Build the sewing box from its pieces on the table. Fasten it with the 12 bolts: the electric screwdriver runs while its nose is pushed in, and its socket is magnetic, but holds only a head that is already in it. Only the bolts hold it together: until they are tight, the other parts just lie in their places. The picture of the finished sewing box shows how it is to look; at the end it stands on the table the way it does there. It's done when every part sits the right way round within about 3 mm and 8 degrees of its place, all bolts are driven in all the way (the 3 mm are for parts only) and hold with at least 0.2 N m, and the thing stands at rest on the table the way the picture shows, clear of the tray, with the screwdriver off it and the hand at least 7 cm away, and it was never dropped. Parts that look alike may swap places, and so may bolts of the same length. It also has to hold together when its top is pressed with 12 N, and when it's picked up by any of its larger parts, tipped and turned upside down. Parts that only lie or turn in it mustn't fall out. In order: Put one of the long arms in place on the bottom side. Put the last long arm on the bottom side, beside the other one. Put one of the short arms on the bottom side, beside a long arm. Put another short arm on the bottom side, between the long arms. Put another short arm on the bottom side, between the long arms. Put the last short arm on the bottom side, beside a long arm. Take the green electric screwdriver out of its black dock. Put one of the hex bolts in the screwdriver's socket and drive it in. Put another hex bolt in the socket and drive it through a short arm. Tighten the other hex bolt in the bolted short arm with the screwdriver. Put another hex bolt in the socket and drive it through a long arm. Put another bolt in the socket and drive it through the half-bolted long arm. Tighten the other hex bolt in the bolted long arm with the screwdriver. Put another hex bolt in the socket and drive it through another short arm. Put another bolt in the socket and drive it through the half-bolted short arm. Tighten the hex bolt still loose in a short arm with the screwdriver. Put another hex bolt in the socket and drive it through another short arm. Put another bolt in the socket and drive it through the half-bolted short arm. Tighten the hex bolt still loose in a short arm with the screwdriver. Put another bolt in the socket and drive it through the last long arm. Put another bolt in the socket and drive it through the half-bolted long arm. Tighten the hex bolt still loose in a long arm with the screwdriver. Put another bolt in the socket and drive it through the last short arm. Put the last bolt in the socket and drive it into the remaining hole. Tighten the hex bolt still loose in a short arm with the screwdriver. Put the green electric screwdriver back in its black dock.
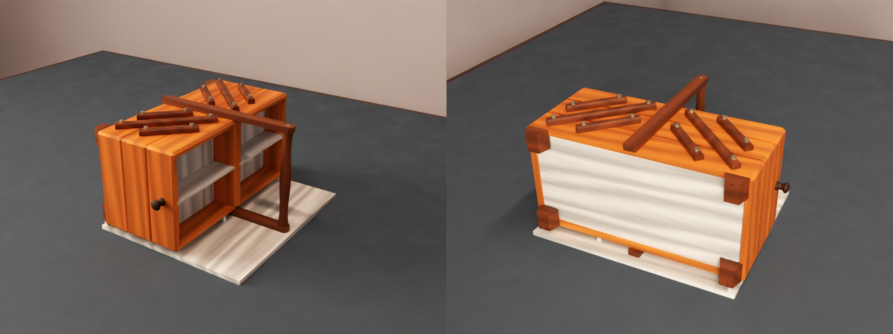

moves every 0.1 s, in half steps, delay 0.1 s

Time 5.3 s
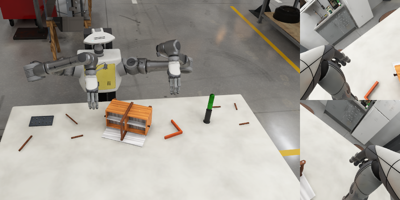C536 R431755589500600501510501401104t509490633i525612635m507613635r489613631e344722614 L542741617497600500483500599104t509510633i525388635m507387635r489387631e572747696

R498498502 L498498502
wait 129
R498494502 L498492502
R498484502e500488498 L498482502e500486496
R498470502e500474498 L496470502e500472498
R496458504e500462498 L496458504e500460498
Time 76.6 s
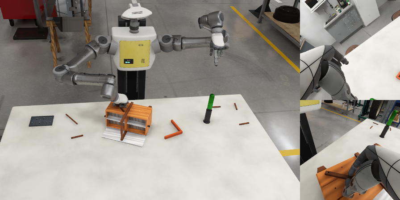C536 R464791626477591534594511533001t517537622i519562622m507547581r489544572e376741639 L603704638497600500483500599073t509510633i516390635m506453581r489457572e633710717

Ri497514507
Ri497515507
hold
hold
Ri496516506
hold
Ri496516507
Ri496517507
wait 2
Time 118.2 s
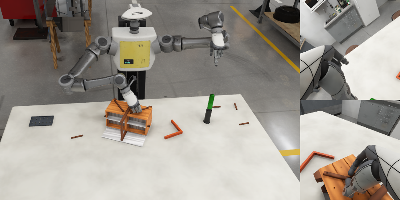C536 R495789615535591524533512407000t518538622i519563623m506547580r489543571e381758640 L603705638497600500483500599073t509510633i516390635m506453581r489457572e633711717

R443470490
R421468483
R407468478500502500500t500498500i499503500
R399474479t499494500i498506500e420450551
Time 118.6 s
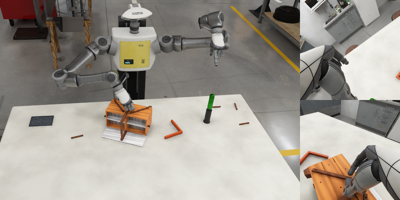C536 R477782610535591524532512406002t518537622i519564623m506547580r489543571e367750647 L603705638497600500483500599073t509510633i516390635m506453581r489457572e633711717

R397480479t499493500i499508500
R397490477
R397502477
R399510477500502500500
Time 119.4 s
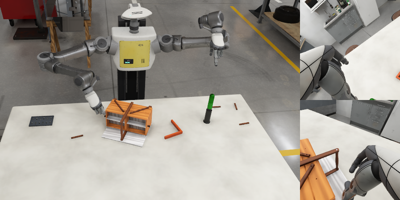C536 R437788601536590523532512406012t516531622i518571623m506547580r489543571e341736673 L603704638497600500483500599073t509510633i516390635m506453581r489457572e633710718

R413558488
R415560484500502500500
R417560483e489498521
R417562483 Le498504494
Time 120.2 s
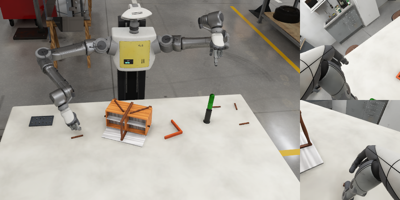C536 R397817593536590523530512405012t516531622i518571623m506547580r489543571e336737683 L602704638497600500483500599073t509510633i516390635m506453581r489457572e633711717

R433548486
R455530489
R476512494
R492504499
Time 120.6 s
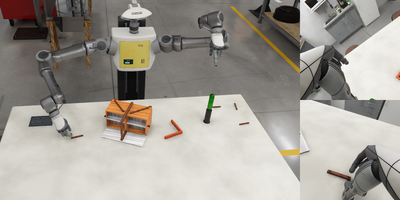C536 R389823590536590523530512405012t516531622i518571623m506547580r489543571e337742683 L602704638498600500483500599073t509510633i516390635m506453581r489457572e633711717

hold
hold
hold
hold
hold
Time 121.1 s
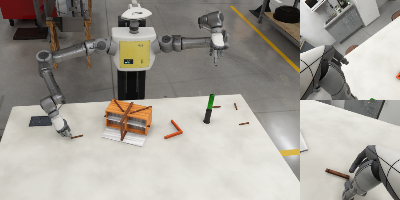C536 R389823590536591523530512405012t516531622i518571623m506547580r489543571e337742683 L602704638498600500483500599073t509510633i516390635m506453581r489457572e633711717

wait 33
R504498502t500502500i499498500
R510502503t500501500i499500500
R522508503t500504499i500497499m500500499r500500499
R538514504500502500500t500506498i501494498m501500496r500500497
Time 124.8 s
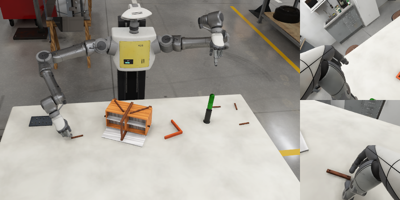C536 R392825591536591523530512405009t517533622i518570623m506546579r489543570e337743682 L602704638498600500483500599073t509510633i516390635m506453581r489457572e633711717

R544518505t500505499
R534520502t500504499m500500497r500500497
R520520503498500500500t500503500i500497500m500500497r500500497
R508512503t499497501i499502502m500500502r500500503
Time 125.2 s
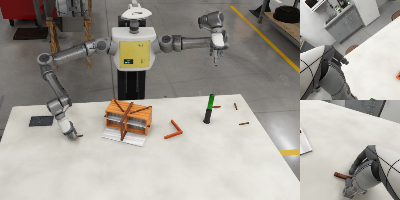C536 R398829591536591522529512405001t518538621i519565622m507546575r489543567e338746681 L602704638497600500483500599073t509510633i516390635m506453581r489457572e633711717

R502506502m500499504
hold
Rm500500503
Rr500500501
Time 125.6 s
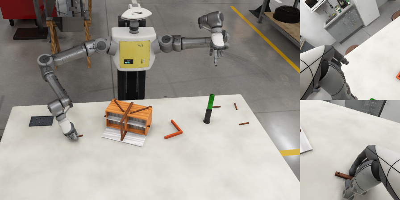C536 R398830591536591522529511405006t517534622i518567624m507546579r489543571e339747681 L602704638497600500483500599073t509510633i516390635m506453581r489457572e633710717

Rm500501501
Rm500501501
R500500502
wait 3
R500500502
Rt500501500i500498500
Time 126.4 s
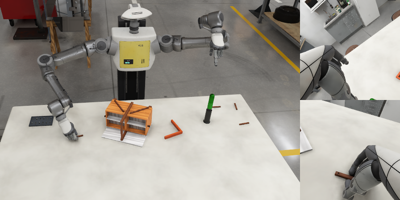C536 R398830591536591522529511405006t517534622i518567624m507546580r489543571e339747681 L602704638497600500483500599073t509510633i516390635m506453581r489457572e633711717

hold
Rt500502500i500497499m500501499r500500499
Rt500505499i501494498m500500497r500500497
Rt500505499m500500496
Rt500505499r500500497
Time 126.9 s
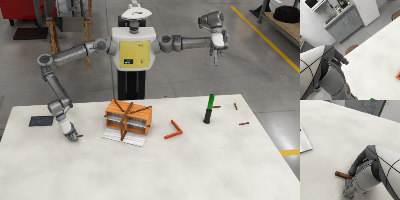C536 R398830591536591522529511405001t518538621i519563622m507547578r489543570e339747681 L602704638497600500483500599073t509510633i516390635m506453581r489457572e633711717

Rt500502500m500500497r500500497
Rt500503500i500497500m500500497r500500497
R502500502m500500497r500500497
Rt500504499i501496499m500500497r500501497
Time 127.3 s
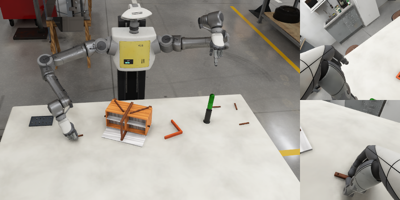C536 R398830591536591522529511405000t518540622i519560623m507547573r489543565e339747681 L602704638497600500483500599073t509510633i516390635m506453581r489457572e633710717

Rt500505499m500500497r500501497
R500500502i501496498m500500497r500501497
Rm500500497
Rt500505498i500495498m500501498r500501498
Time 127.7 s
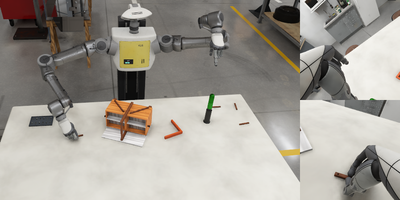C536 R399830591536591522529511405000t518540622i520560623m507547570r489544562e339747681 L602704638497600500483500599073t509510633i516390635m506453581r489457572e633711717

Rt500505498m500501498
Rm500502499r500501499
Rr499502499
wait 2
Re507558516
hold
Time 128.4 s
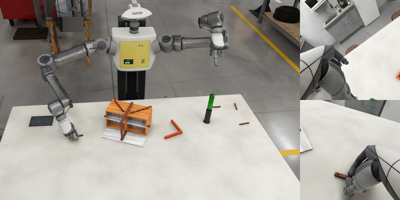C536 R399830591536591522530512405000t518540622i519560623m507549568r488547560e339752682 L603705638497600500483500599073t509510633i516390635m506453581r489457572e633710717

hold
hold
R500498500
R500496500
R502488502
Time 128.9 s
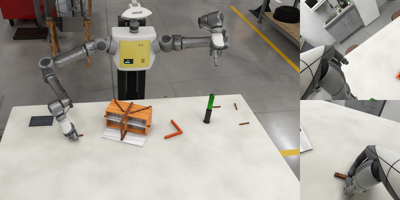C536 R399830591536591522529512405000t518540622i519560623m507549568r488547560e339754683 L602704638497600500483500599073t509510633i516390635m506453581r489457572e633710718

R508476503
R526460508
R545448513500498500500
R557438512
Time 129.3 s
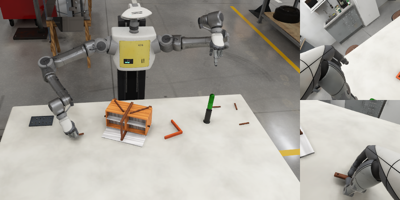C536 R404823592536591522530512405000t518540622i519560623m507549568r488547560e338751683 L602704638498600500483500599073t509510633i516390635m506453581r489457572e633710718

R566430508500498500500
R571428511500496500500
R573428511i501495498
R573428513502498498500
